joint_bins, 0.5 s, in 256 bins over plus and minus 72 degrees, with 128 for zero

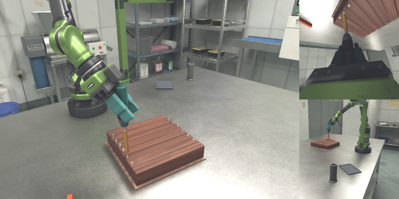R joints 53 17 34 110 25 50 -100, 450 -66 189, 48 41 -78, -64 77 0, 33. Camera 847 -312 432, -72 56 -41, 62 78 -2

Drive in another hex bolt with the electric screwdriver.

128 129 128 128 128 127 128 1
